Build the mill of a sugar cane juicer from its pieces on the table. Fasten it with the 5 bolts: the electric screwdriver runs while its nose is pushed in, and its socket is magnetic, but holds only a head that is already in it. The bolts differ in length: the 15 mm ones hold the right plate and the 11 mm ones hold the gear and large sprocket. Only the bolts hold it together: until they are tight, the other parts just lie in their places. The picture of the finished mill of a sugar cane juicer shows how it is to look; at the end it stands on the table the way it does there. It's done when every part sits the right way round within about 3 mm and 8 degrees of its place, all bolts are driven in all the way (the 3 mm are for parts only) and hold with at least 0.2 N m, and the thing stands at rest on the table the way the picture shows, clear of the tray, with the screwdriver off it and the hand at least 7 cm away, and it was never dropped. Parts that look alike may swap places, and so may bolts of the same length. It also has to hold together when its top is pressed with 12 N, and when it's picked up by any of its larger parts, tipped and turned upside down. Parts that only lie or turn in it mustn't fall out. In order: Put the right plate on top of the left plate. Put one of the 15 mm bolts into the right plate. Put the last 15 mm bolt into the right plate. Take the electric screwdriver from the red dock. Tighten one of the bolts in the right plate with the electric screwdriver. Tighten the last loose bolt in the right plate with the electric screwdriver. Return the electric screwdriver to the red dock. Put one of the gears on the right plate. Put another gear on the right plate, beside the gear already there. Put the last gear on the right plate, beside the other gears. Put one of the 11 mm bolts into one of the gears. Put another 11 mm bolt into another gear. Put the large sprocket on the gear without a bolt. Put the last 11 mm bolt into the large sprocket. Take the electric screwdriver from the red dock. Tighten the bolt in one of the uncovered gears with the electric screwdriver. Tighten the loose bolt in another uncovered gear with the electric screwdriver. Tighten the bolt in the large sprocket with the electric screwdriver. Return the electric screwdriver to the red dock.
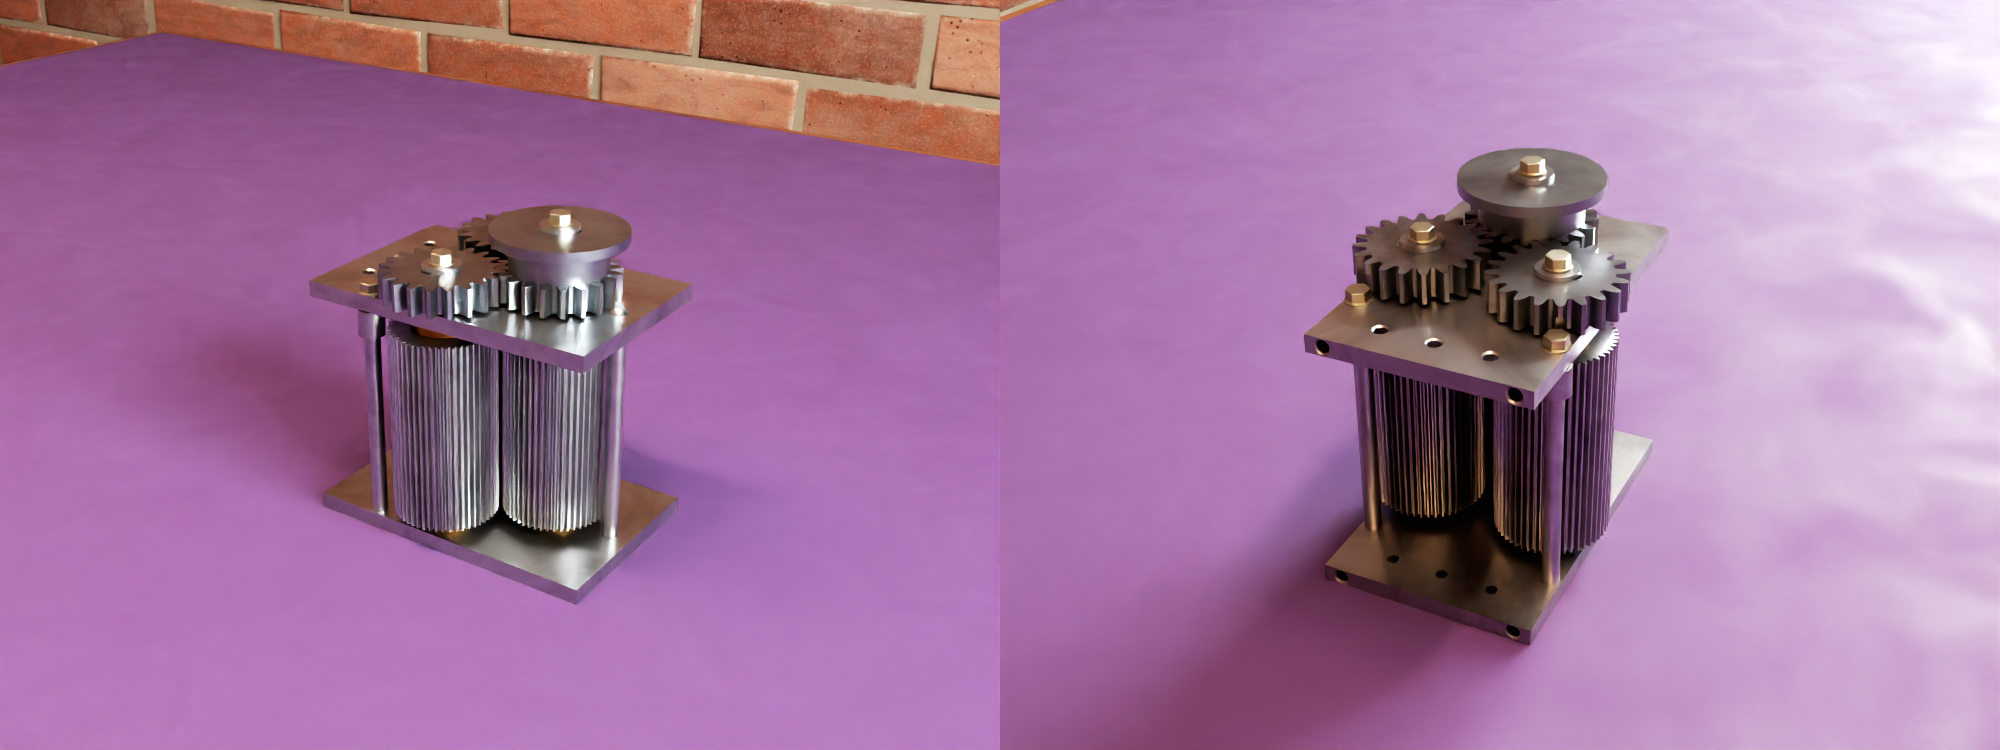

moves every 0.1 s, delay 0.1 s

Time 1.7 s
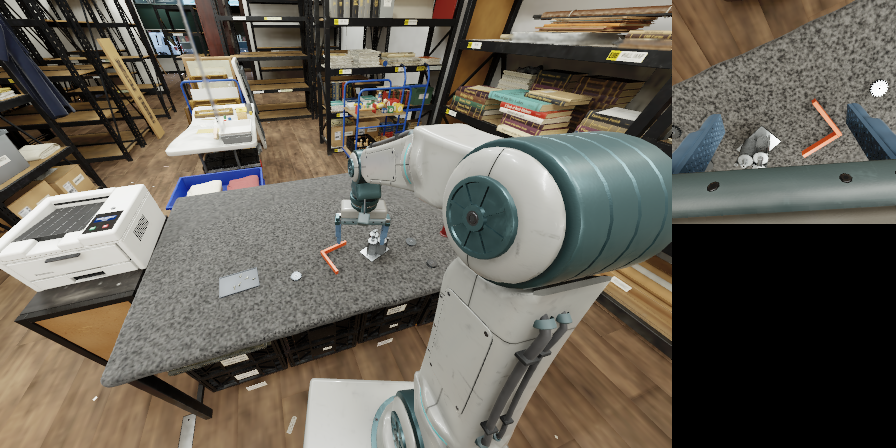C541 R517617365501600500400501503110e534526285

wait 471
R502500500 B501500495
R506500501500501500500 B503500486
R512500502500503500500 B506500473
R518500504500505500500 B508500462
R520500503500505500500 B510500452
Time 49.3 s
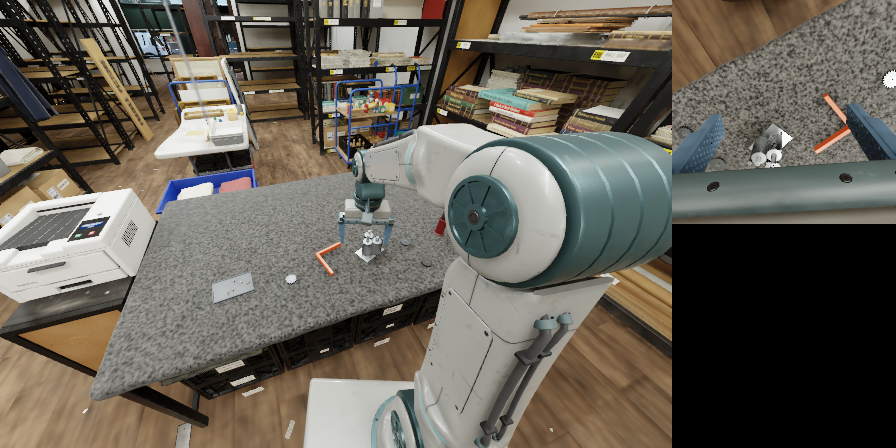C541 R520617365501600500400501505110e534526284

R520500503500505500500 B512499443
R519500502500505500500 B514499435
R517500502500504500500 B515499429
R514500501500503500500 B517499424
R512500500500503500500 B518499419
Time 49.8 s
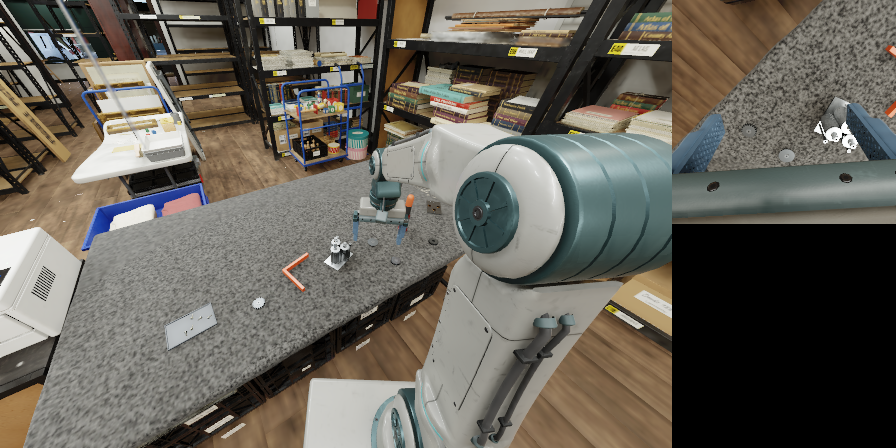C541 R529617366501600500401501513110e535526284

R511500501500503500500 B518499416
R509500501500502500500 B518498414
R506499500500502500500 B519498413
R503500500 B519498415
R500501500500500500500 B518498419
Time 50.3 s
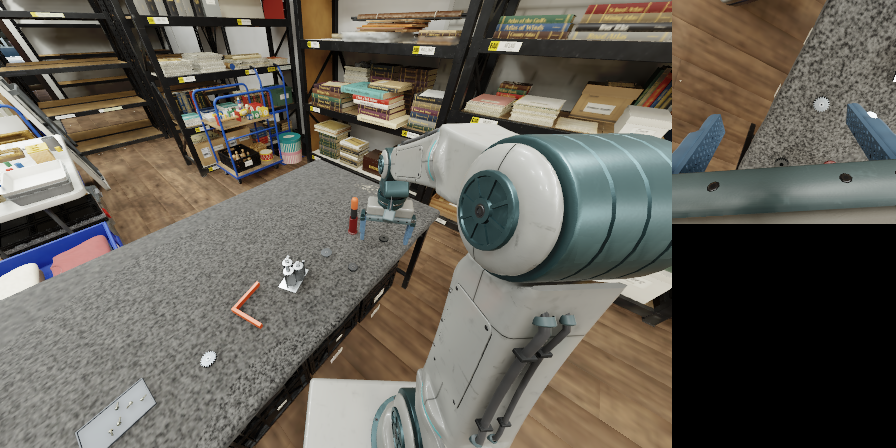C541 R533617366501600500402501518110e536526284

R496500499500499500500 B516499424
R493499499500498500500 B515499429
R491500499500497500500 B514499436
R490500499500497500500 B513499443
R487500499500497500500 B511499453
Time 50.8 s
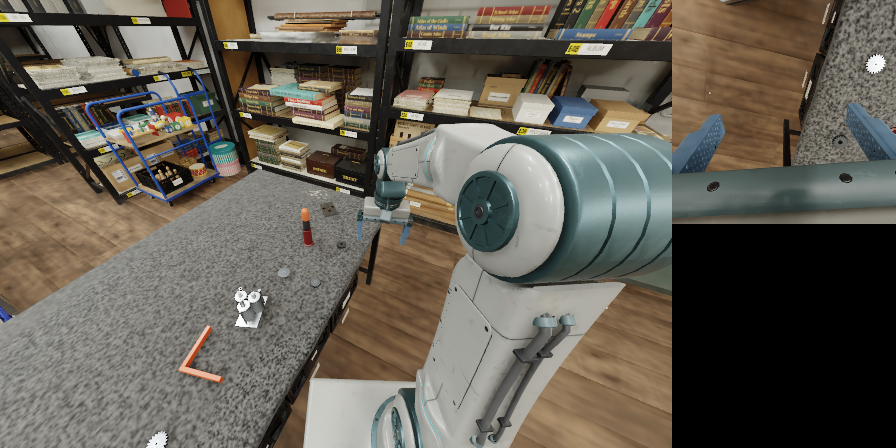C541 R531617366501600499401501515110e536526284

R484499499500496500500 B508499463
R482500498500495500500 B506499473
R481500497500495500500 B503499484
R480500497500495500500
R479500497500495500500 B501500505
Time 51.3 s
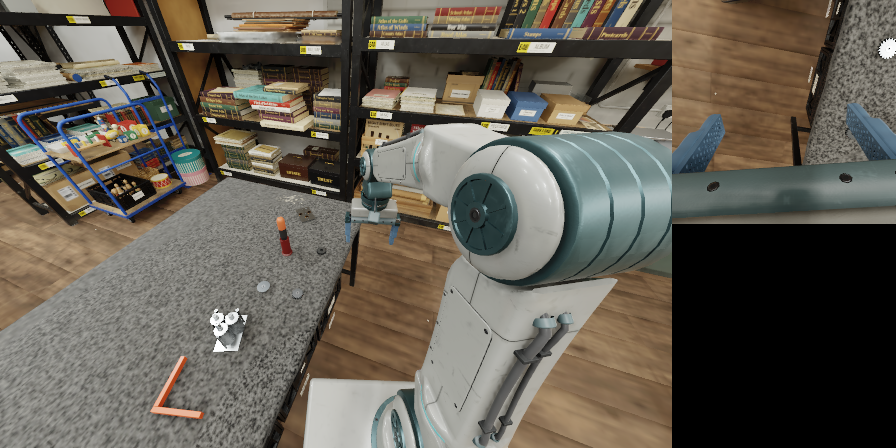C541 R522617365501600499400501507110e535526285

R480500496500495500500 B503500514
R481500497500495500500 B506500525
R481500496500495500500 B508500534
R481500496500496500500 B509500543
R482500496500496500500 B511500551
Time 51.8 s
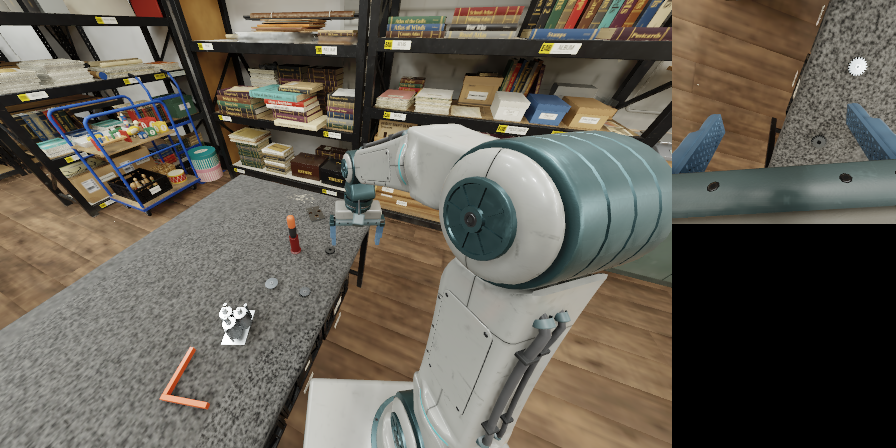C541 R512617364501600499400501498110e534526285

R484499496500496500500 B513500558
R486500496500496500500 B515500565
R486500496500496500500 B516501571
R487500496500496500500 B517501578
R488500496500497500500 B518501583
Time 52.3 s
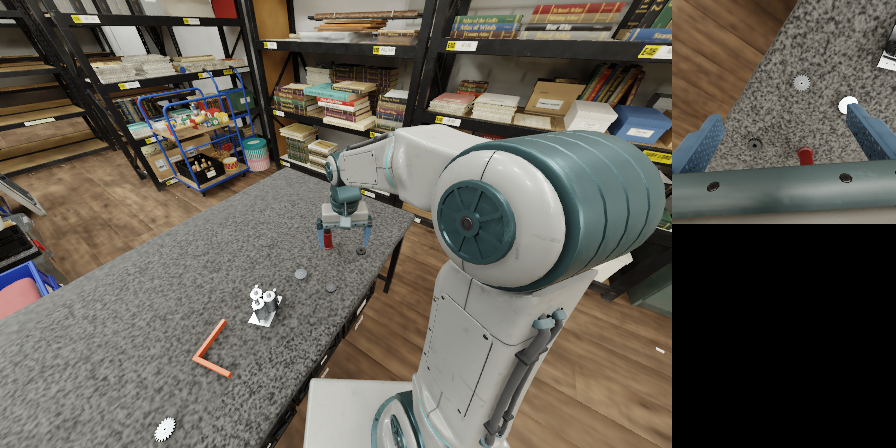C541 R504617362501600499400501491110e533526284

R490500497500498501500 B519501586
R491500497500498501500 B520501589
R493500498500498500500 B520502591
R494500498 B520502593
R496500498500499500500 B520502592
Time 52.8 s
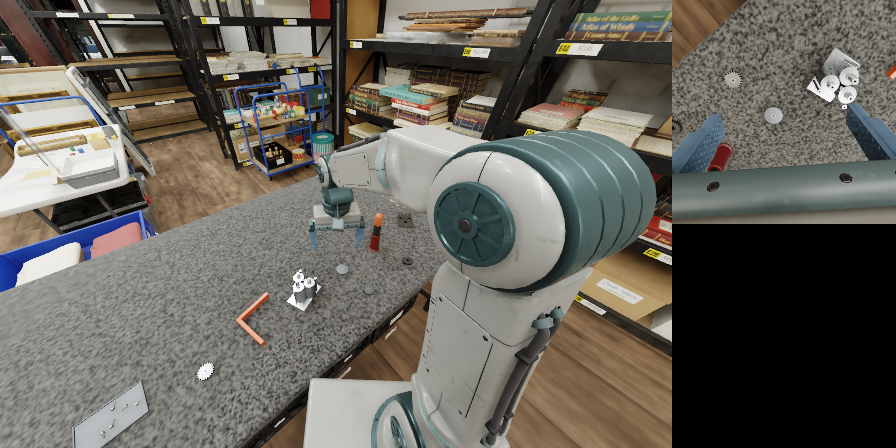C541 R500617360501600499401501487110e533526284

R499500499 B520502589
R502500500 B520502587
R504500501500501500500 B519502584
R505500502 B518502579
R507499502500502500500 B516502573
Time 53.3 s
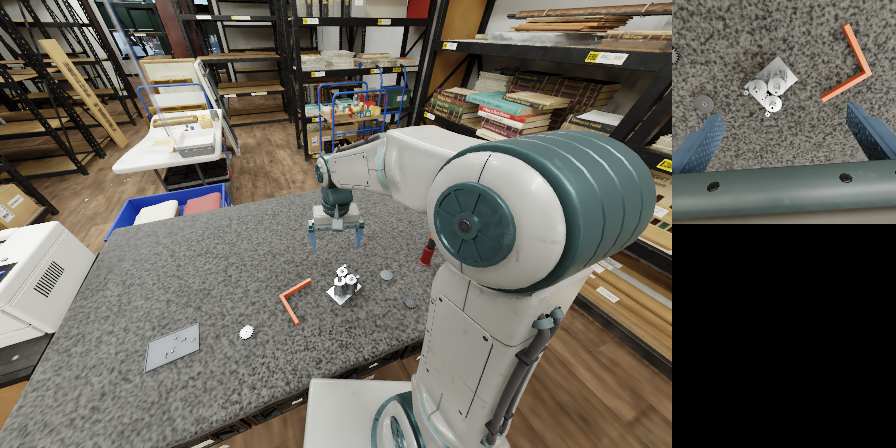C541 R500617360501600499401501487110e532526284

R509499503500503500500 B515501567
R510500503501503500500 B514501560
R512500504501503500500 B512501553
R513500504500503500500 B510501545
R514500504500504500500 B508501536
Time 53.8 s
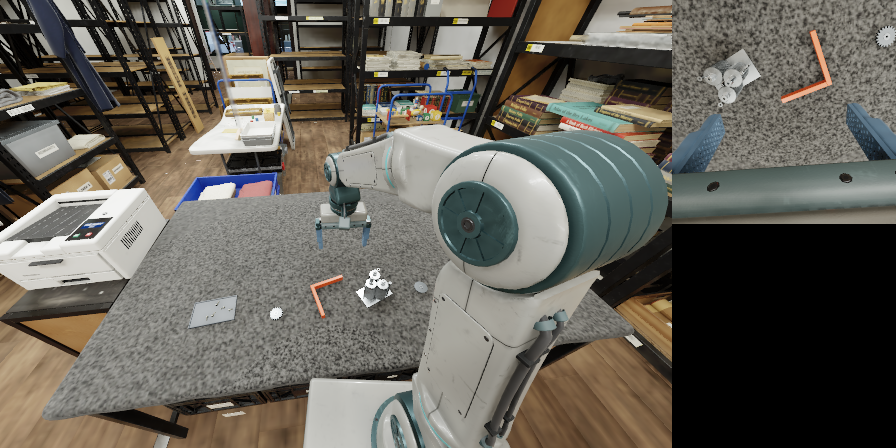C541 R505617362501600500400501492110e533526284

R516500504500504500500 B507501526
R517500504500504500500 B504501517
R518499504500504500500 B502501508
R517500504500505500500
R514500503500504500500
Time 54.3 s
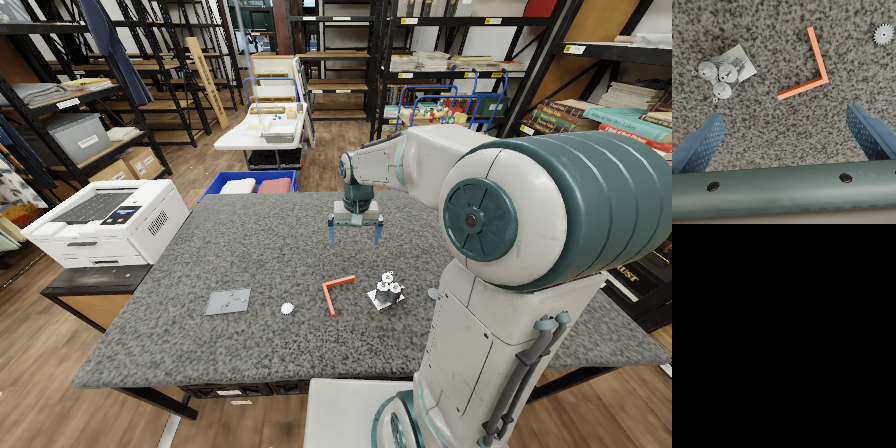C541 R513617364501600500400501499110e534526285

R509500502
R505500500500501500500
R503500500
hold
hold
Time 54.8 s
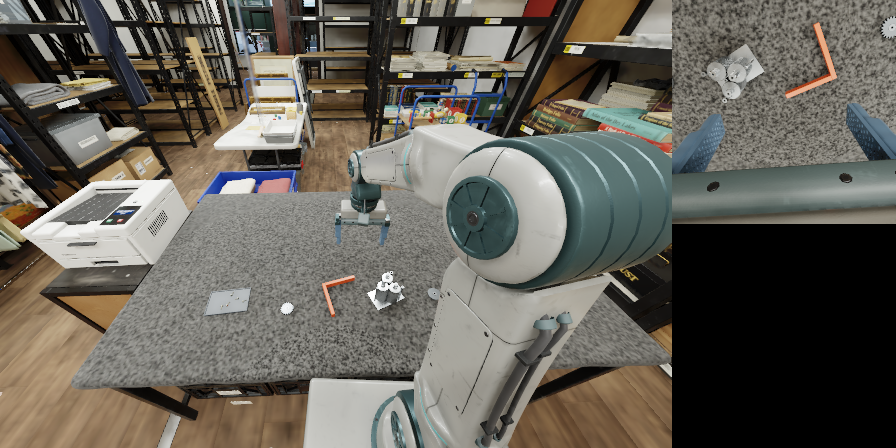C541 R517617365500600500400500503110e534526285

hold
hold
hold
B500500500
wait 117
R500500500500500500495
R505500500
R514501501501501500500
R524501503503503500500
R532502504504504500500
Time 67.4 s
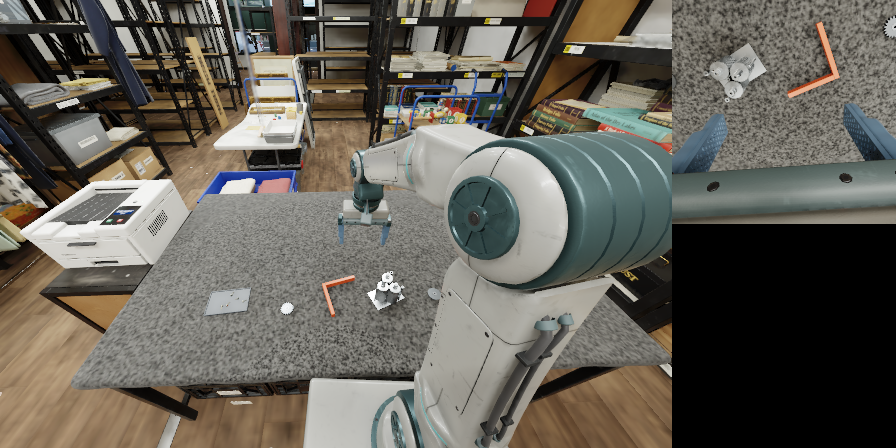C541 R519617365500600500400500503105e535526284

R541504505505505500500
R549505505505505499500
R554504505506506499500
R554503506506506499500
R552503505506506499500
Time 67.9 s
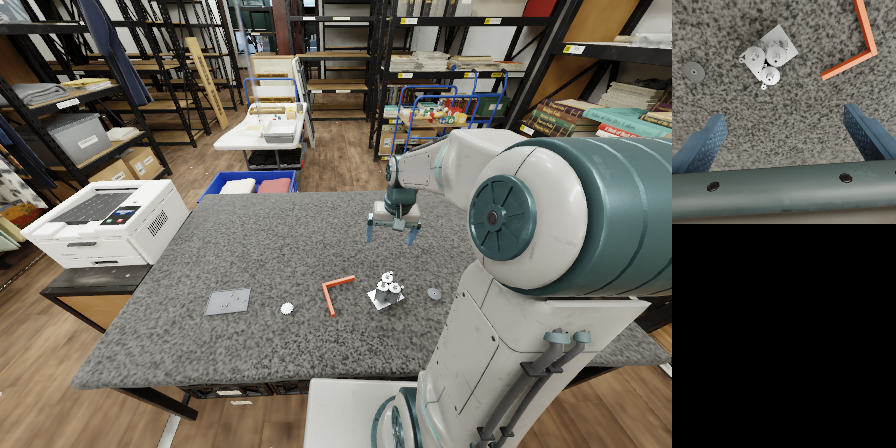C541 R540619367501600509401500511105e538525281

R551503504506506499500
R552502503506506499500
R553500504506506498500
R553501506506506498500
R552501506506506498500
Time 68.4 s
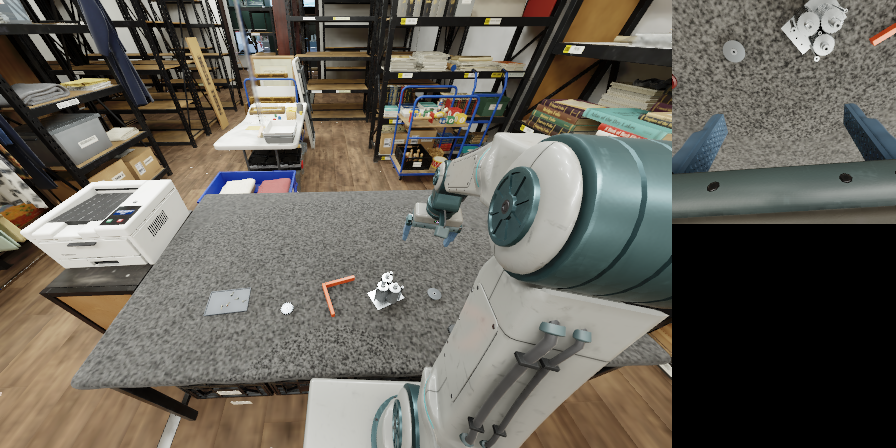C541 R567620369504598519402500522105e541526282

R553502506506506498500
R554502506506506498500
R554501506506506498500
R554499505505506498500
R554498505505506497500
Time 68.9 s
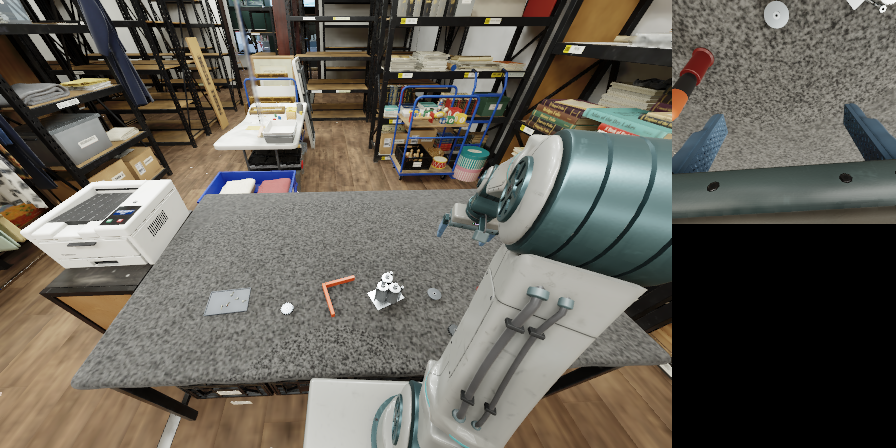C541 R594621372509596528405500532105e547527288

R553499507506506497500
R552500507506506497500
R554501505506506497500
R554503503506506497500
R553507502506506497500
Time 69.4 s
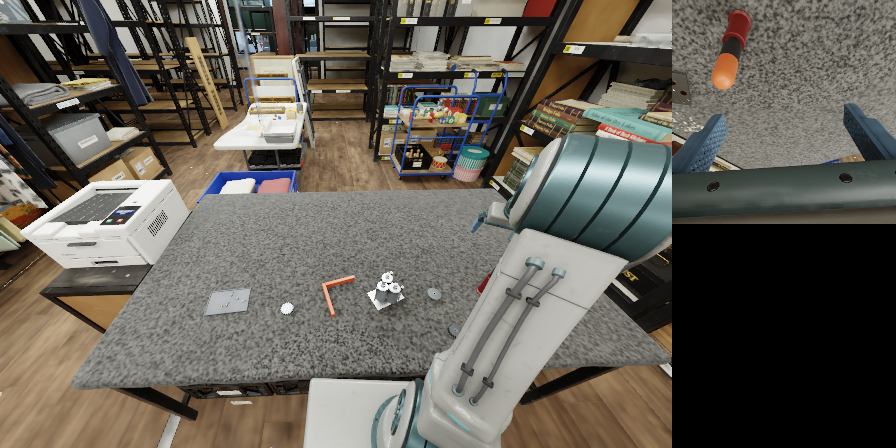C541 R622621375517592535409500542105e557531296

R551512502505506497500
R551516503505506497500
R550520504505505497500
R548523505505505497500
R546527505505505497500
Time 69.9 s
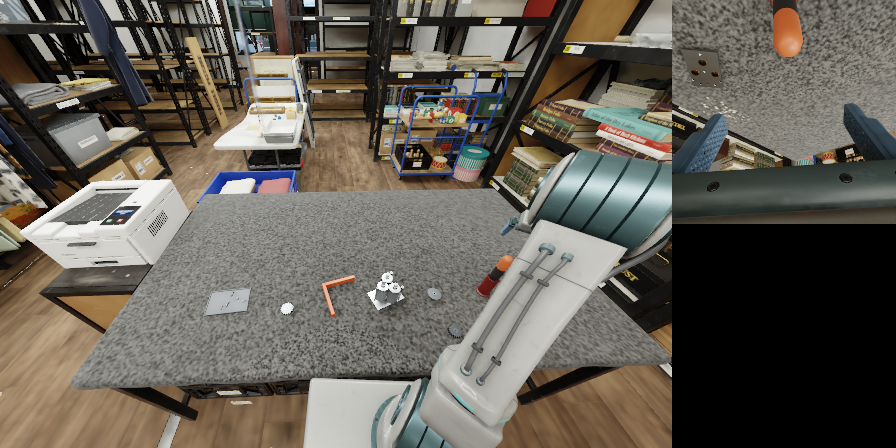C541 R651628377525587542414500551105e574541304

R544530505505505497500
R542532504504505497500
R539533505504505497500
R538536505504504497500
R537538503504504497500
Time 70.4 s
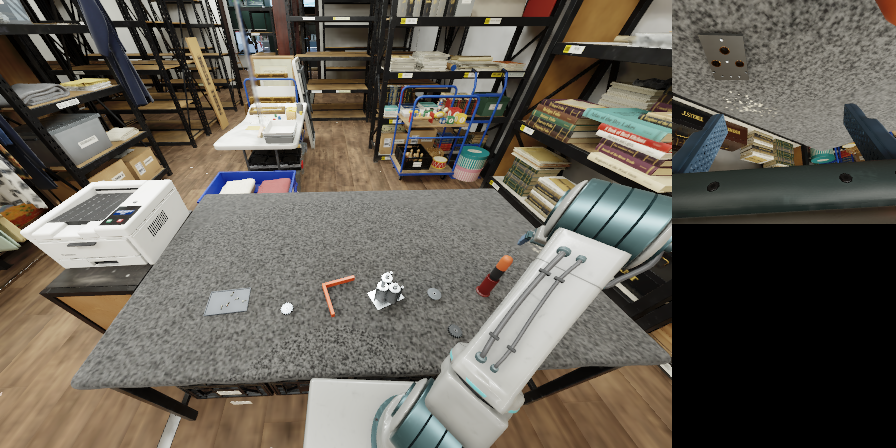C541 R671642379532583545419500558105e588551309

R537540501504504497500
R536540503504504497500
R536540504503504497500
R536539505503504497500
R534538505504504497500
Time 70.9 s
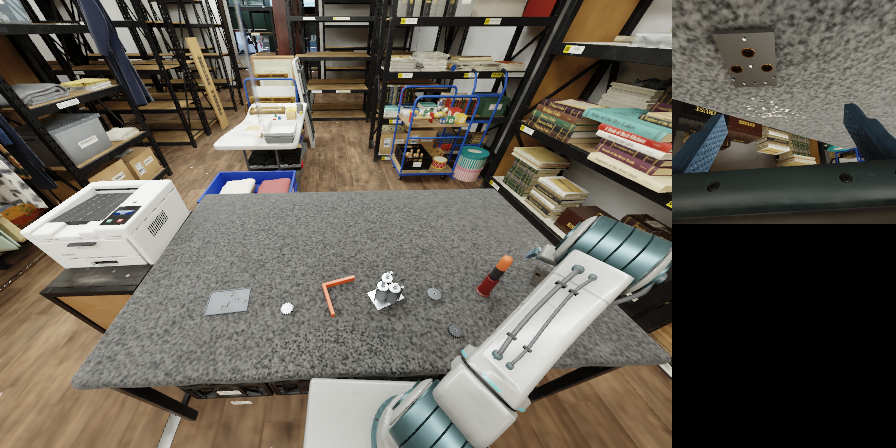C541 R690663380539579547423500564105e605570311

R531539504504504498500
R524537504503503498500
R515533504501502498500
R508525503
R503519502
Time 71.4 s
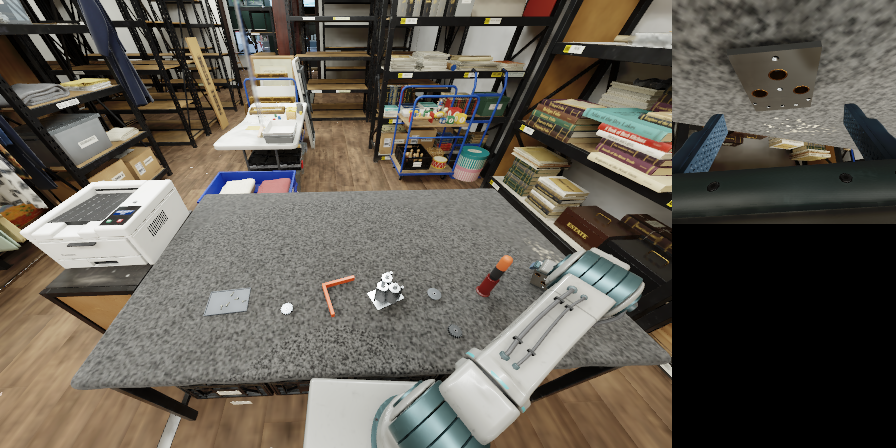C541 R704682382545575548427500568105e615591313

R501512501
R500506500
hold
hold
hold
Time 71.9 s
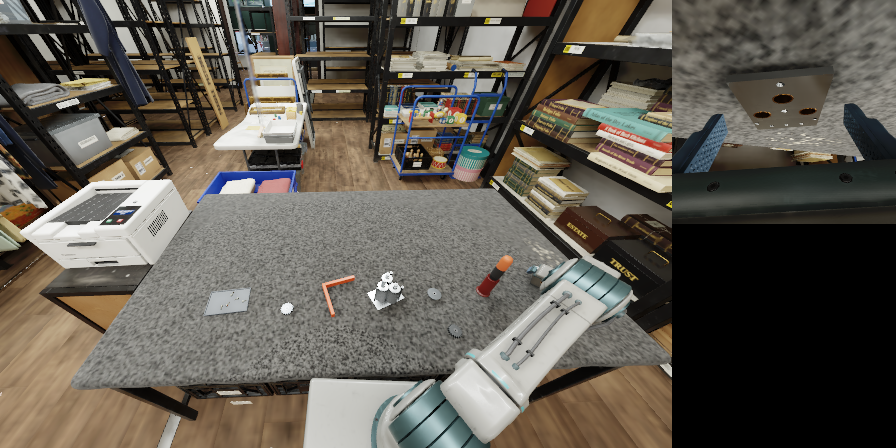C541 R705687382545575548427500568105e616596313

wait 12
R502502502
R504506504501501499500
R503510504
R502511501
R501507500
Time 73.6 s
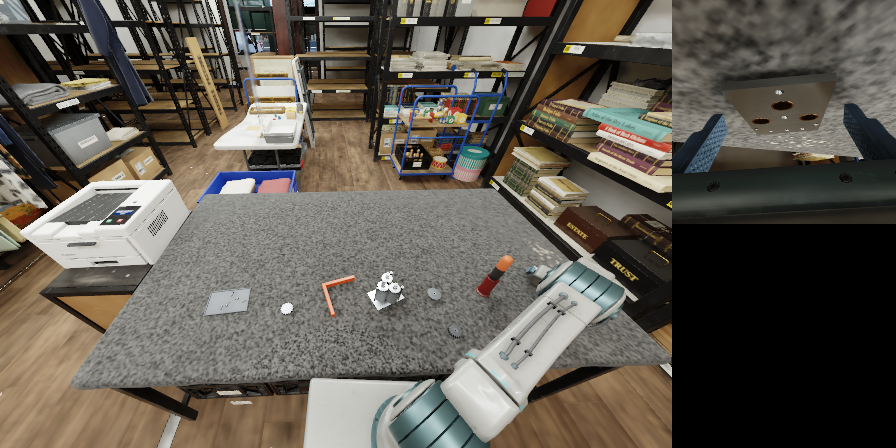C541 R706690384546574549427500569105e617599314

hold
hold
R500499500500500500460
R500499499500500500460
R500500500500500500460
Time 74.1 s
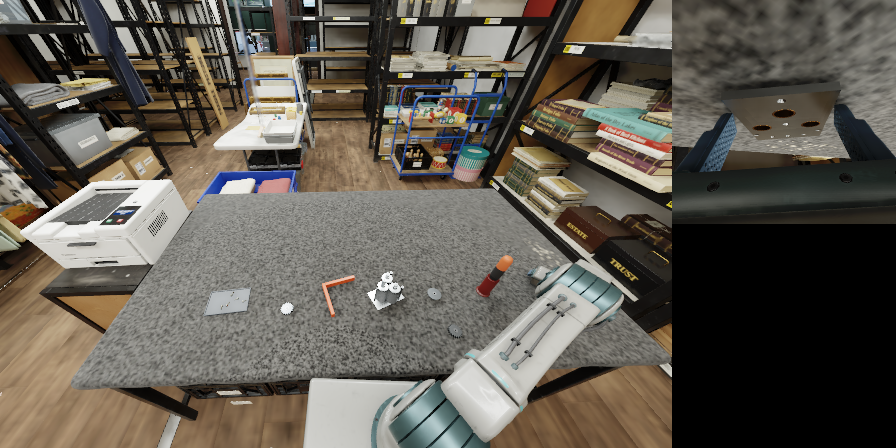C541 R706691384546574549427500569075e617601314

R500500499500500500490
R500500499499500500490
R500500500499500500490
hold
R500500500500500500500
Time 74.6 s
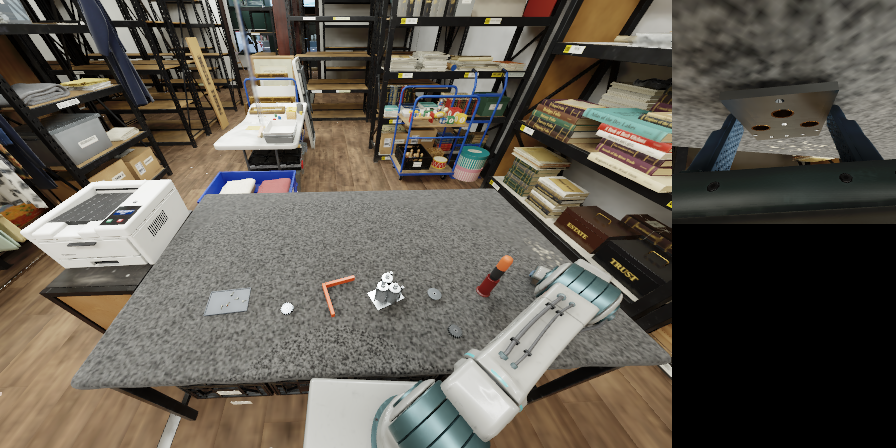C541 R706691384546574548427500569075e617601314

hold
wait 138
R500498499
R499492499
R498482500
R492470500
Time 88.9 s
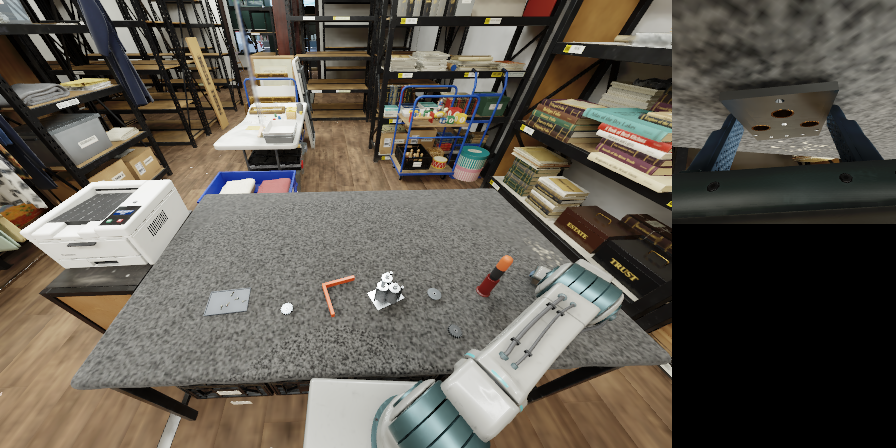C541 R706690383546575548427500569075e616598314

R484463498500501500500
R474457497500502500500
R467455497501502500500
R463455497501502499500
R463456495500502500500
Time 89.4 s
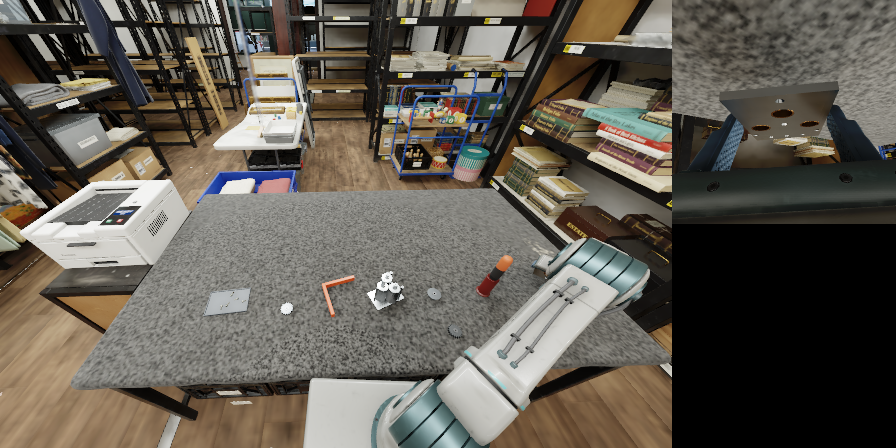C541 R697673382547574547429500570075e610579312

R463457494500503500500
R464458494500503500500
R465459494
R465459497500502500500
R462460498500503500500
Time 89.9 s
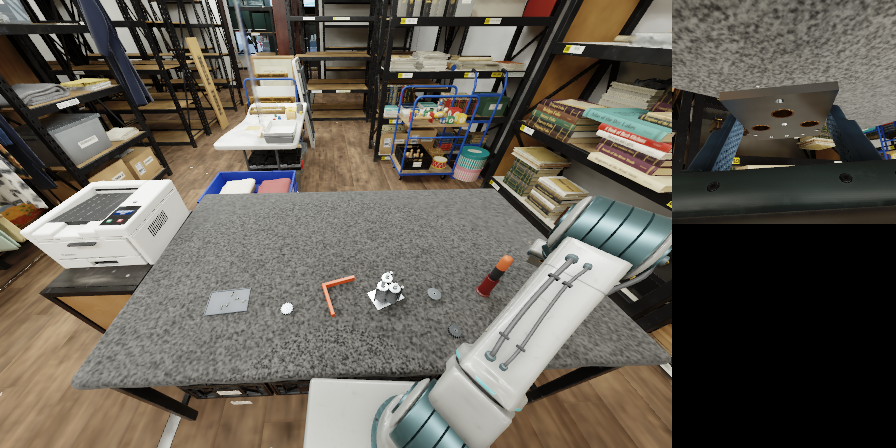C541 R678652379549574545432501573075e593556310

R459461498500503500500
R457466498500503500500
R456472497500503500500
R452478497500504500500
R448481496500504500500
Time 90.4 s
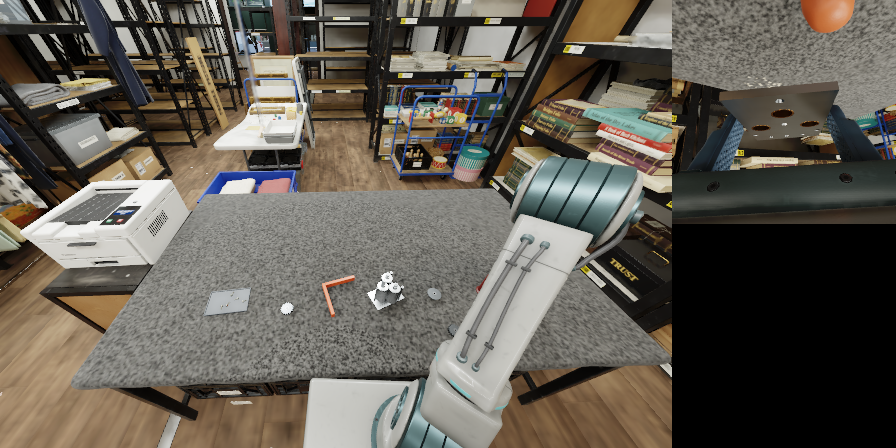C541 R656633378552574542436500577075e563539310

R446483496500504500500
R447486495500503500500
R447490495500503500500
R447494495500504500500e448495494
R446497496500504499500
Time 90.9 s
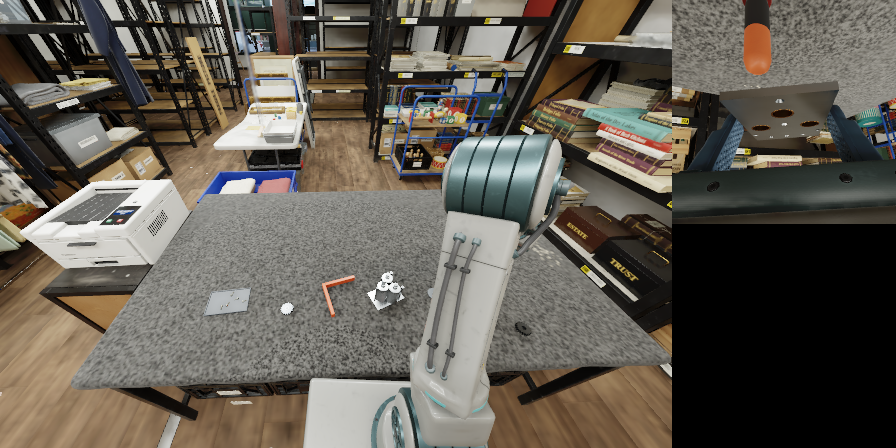C541 R629627375554575539441500581075e536534308

R446500496500504499500
R445504495500504499500
R445508495500504500500
R445510495500503500500
R446511495500503499500
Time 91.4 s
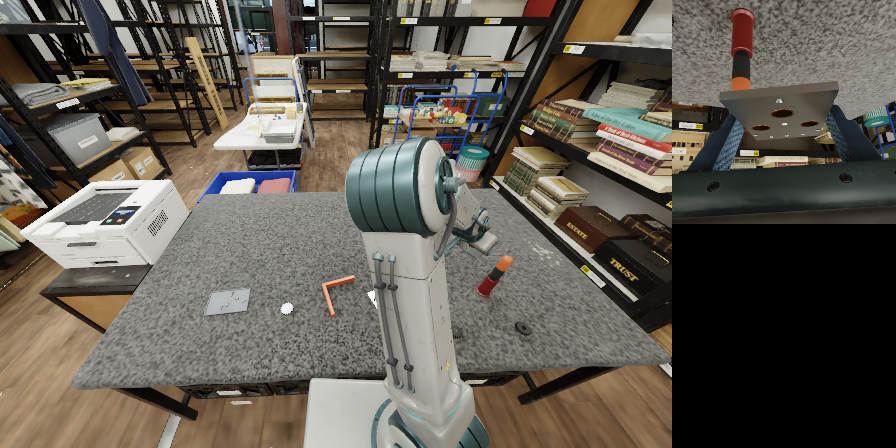C541 R601629373557575535447500585075e508538305

R446513495500504499500
R448515495500504499500
R450518495500503500500
R453522495500503500500
R453525495500503500500
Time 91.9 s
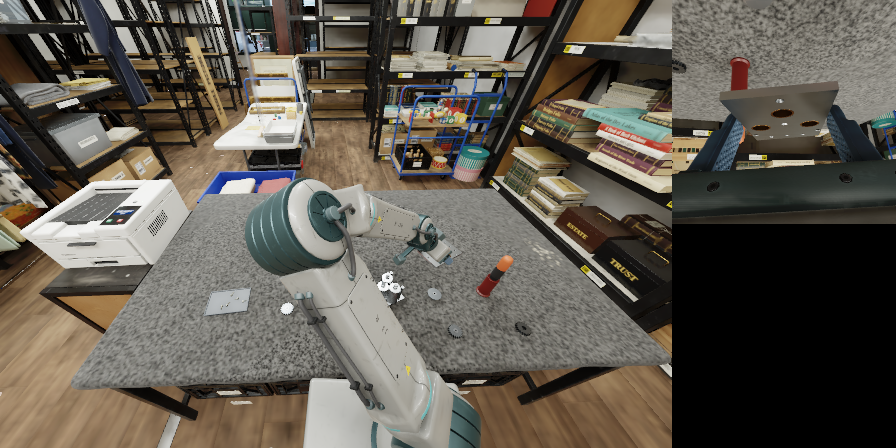C541 R577636370559574532452501588075e486548301

R454526494500503499500
R454525493500503500500
R455524493500503500500
R462523495500503500500
R470524497
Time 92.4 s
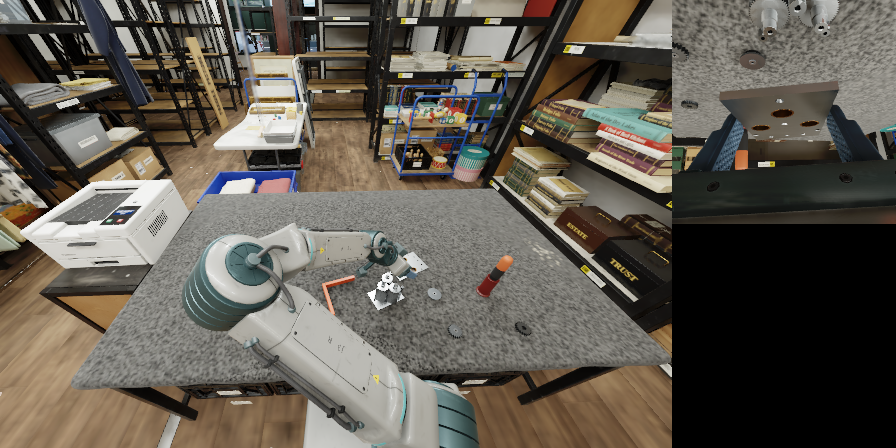C541 R553649367561574528457501590075e465564294

R483521499
R492517501
R498510501
hold
hold
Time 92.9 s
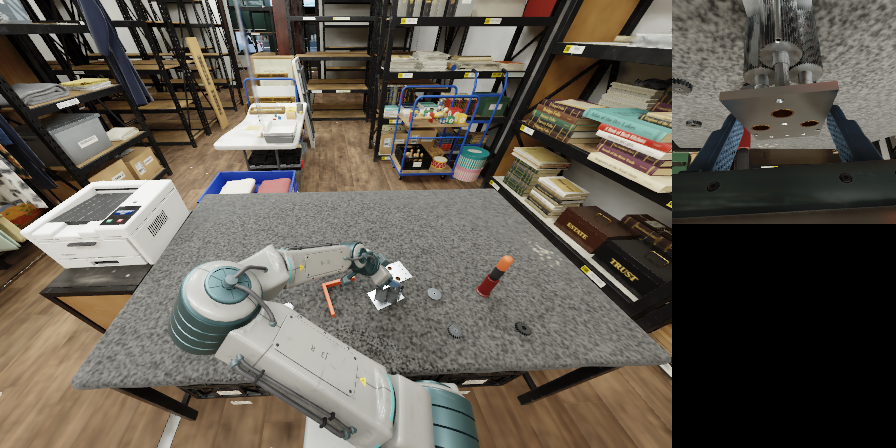C541 R545659367561574527459501591075e459573292

hold
hold
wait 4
R500499500501501499500
hold
hold
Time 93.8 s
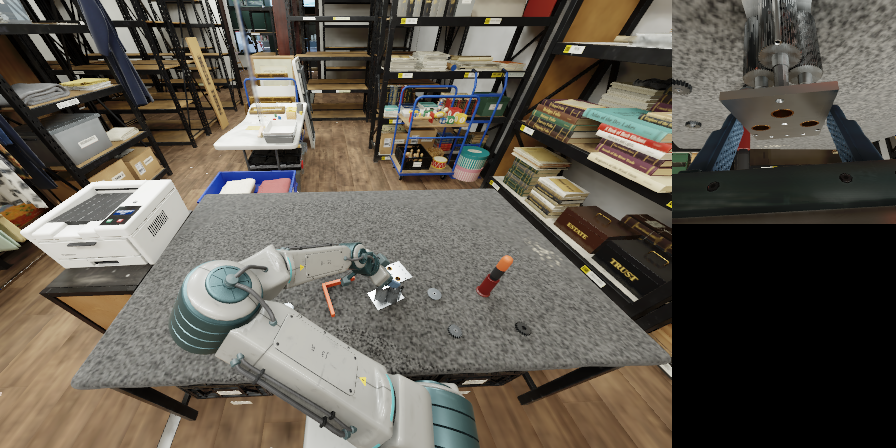C541 R545659367561574527459501591075e458574293

hold
hold
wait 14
R500500500501499500500
hold
R500501500
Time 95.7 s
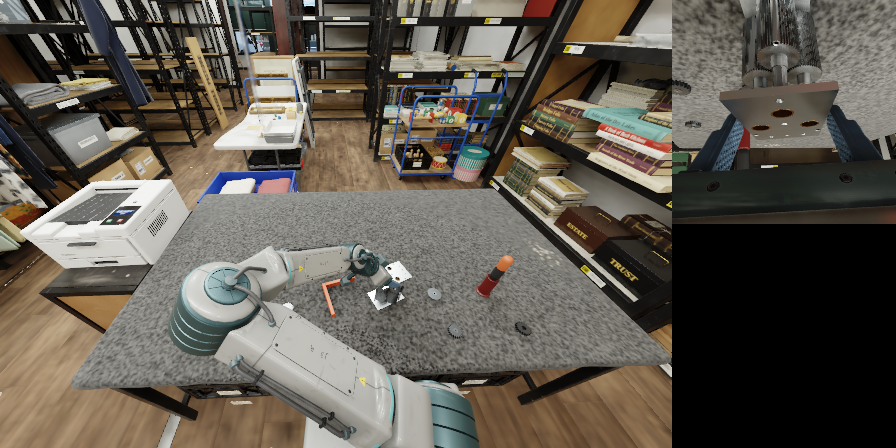C541 R545660367561574528459500591075e458574292

R500501500
R500501500
R500501499
R500501499
R500501500
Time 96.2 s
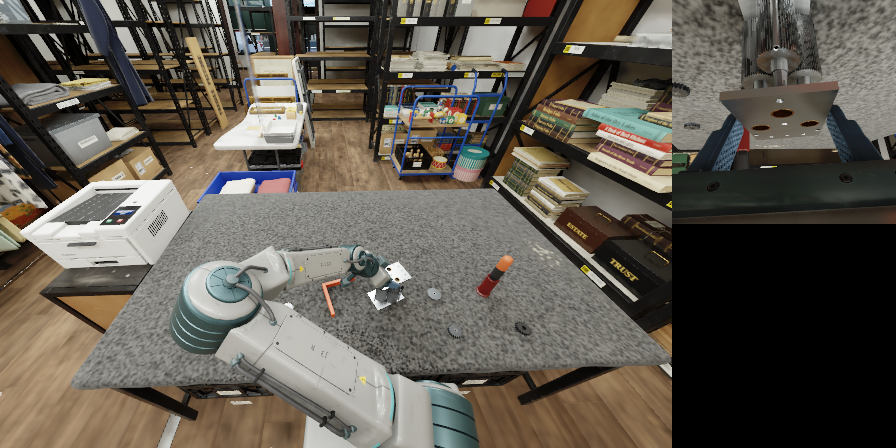C541 R545661367561574528459500591075e458574293

R500501500
R500501500
R500501499
R500501500
R500501500
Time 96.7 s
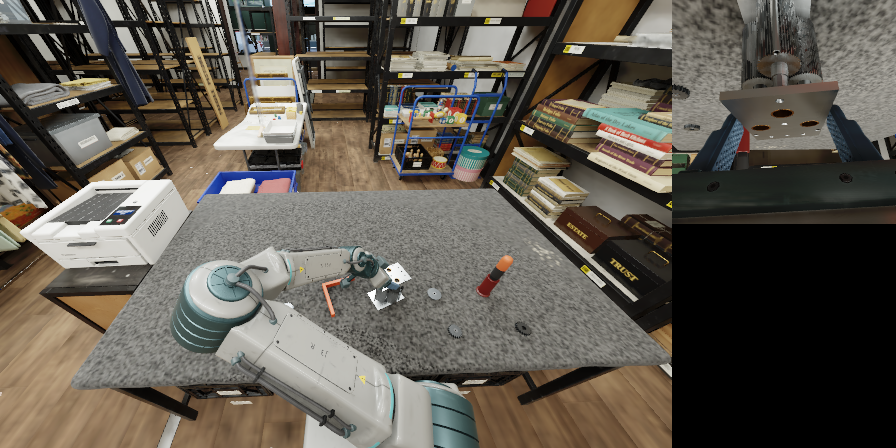C541 R544662367561574528459500591075e458574293

R500501500
R500501499
R500501499
R500501500
R500501500
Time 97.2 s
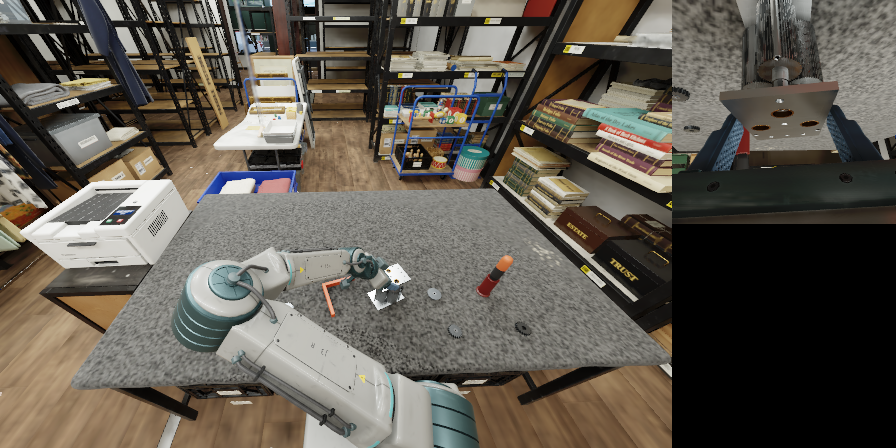C541 R544663367561574528459500591075e458574294

R500501500
hold
hold
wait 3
Re507490503
hold
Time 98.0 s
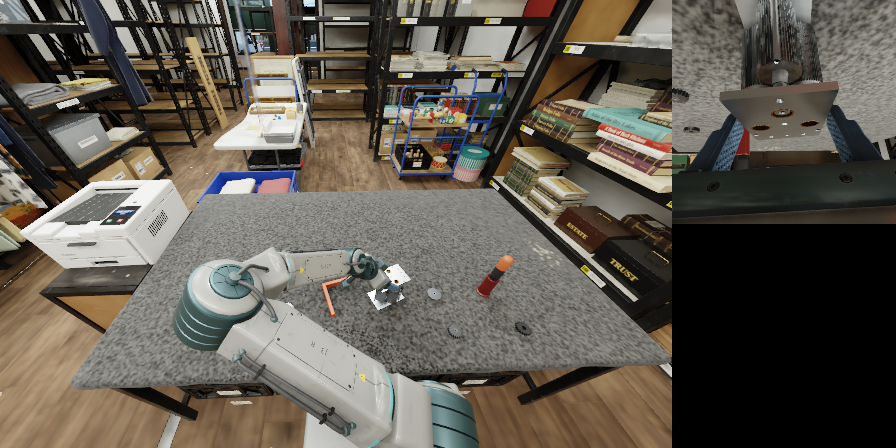C541 R544664367561574528459500591075e458575294

hold
hold
R500499499
hold
hold
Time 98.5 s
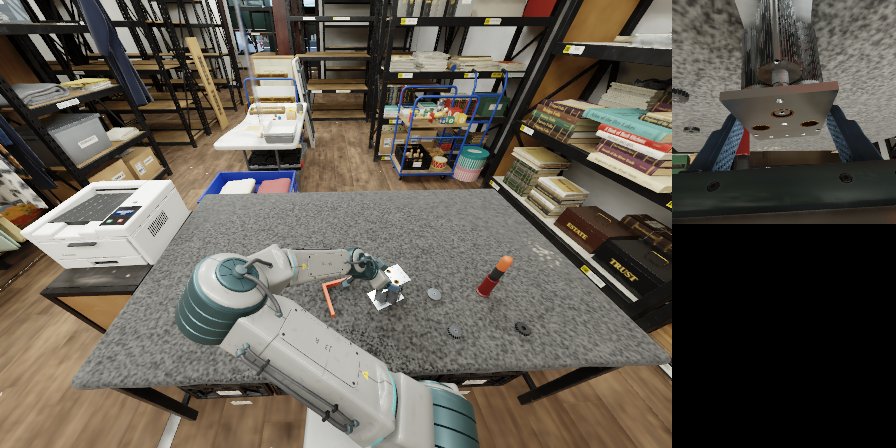C541 R545664367561574528459500591075e460572295

hold
R500499500
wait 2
R501500500
R501501500
hold
R500501500
R500501500
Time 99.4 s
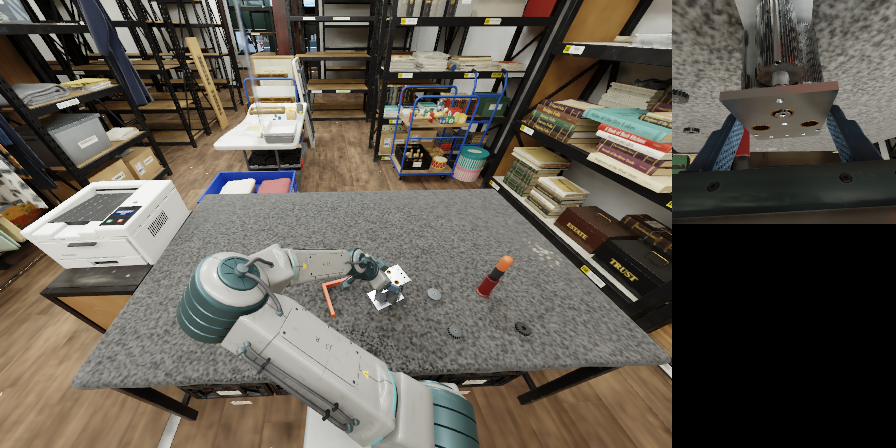C541 R545665367561574528459500591075e460572296

R500501500
R500501500
R500501499
R500501500
R500501500
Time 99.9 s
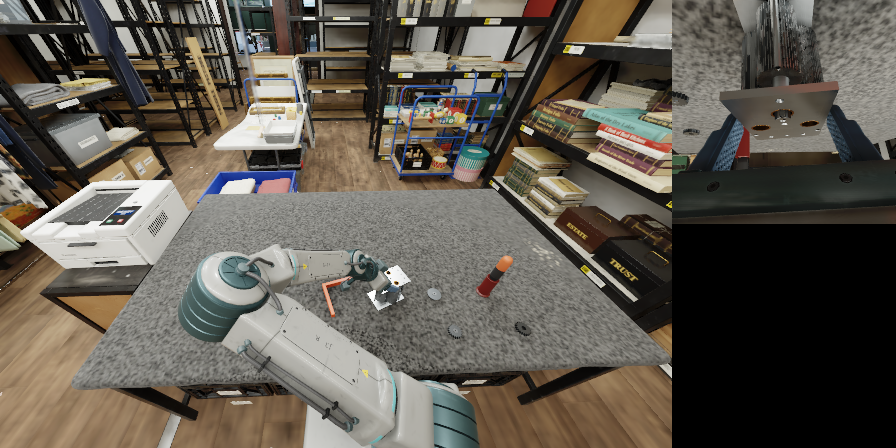C541 R545666367561574528459500591075e460573296

R500501500
R500501499
R500501499
hold
R500501500
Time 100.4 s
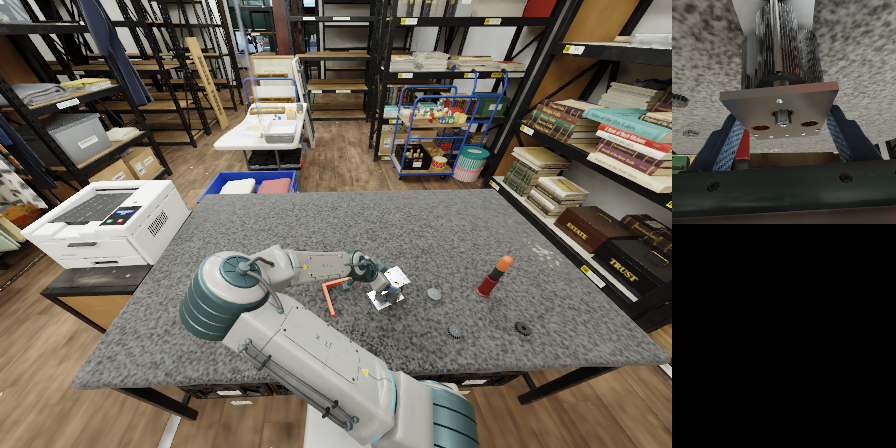C541 R545667367561574528459500591075e460573297

R500501500
R500501500
R500501500
R500501499
R500501500
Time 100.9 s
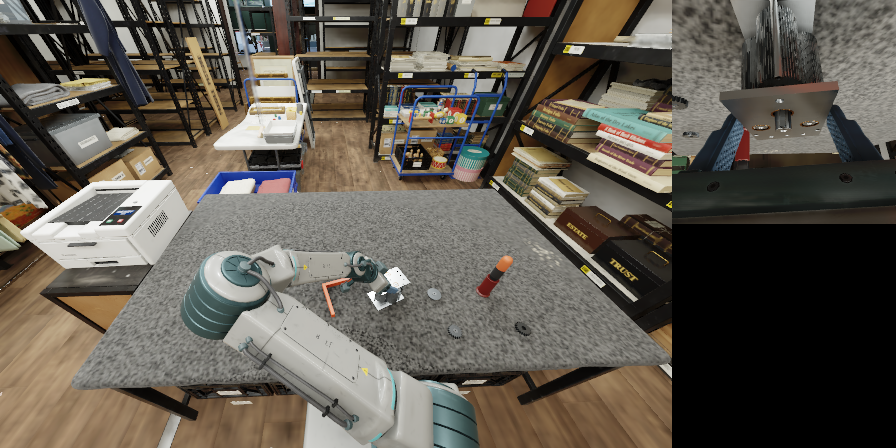C541 R545668367561574528459500591075e460574298

R500501500
R500501500
hold
R500501499
hold
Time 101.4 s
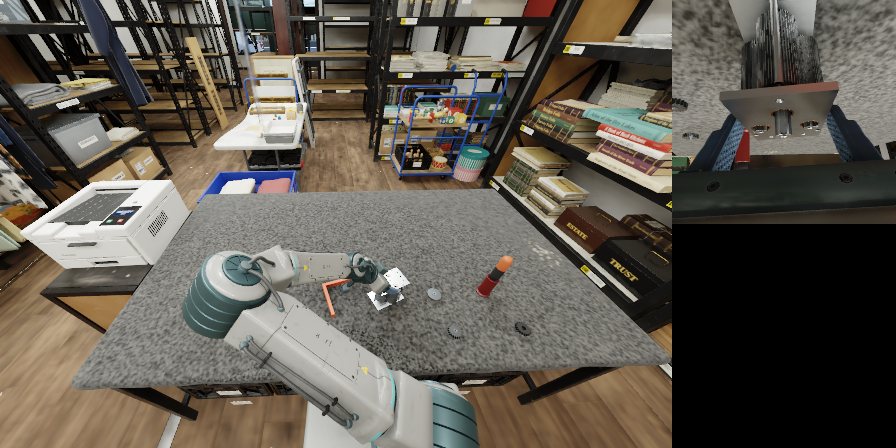C541 R545669367561574528459500591075e460574298

R500502499
hold
hold
R500501500
hold
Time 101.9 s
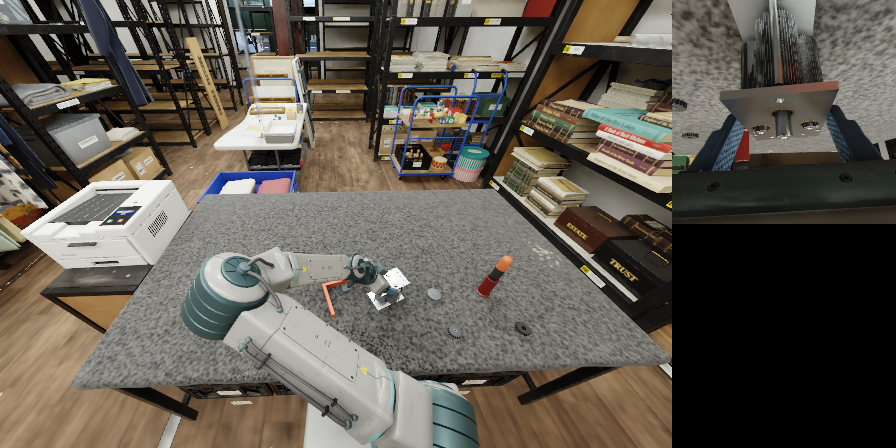C541 R545669367562573529458499591075e460575298

hold
R500500500
R500501500
R500501499
R500501499
